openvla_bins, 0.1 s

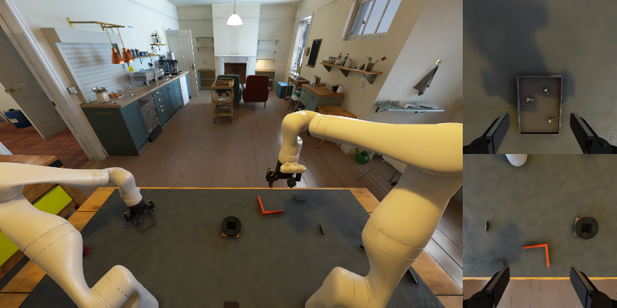R 228 143 708, 0 82 57, -100 0 0, 85. L -501 356 877, 0 82 58, 75 -38 54, 85. Camera 843, 0 -82 -58

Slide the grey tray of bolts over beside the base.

128 128 128 128 128 128 255 128 131 131 128 128 128 255
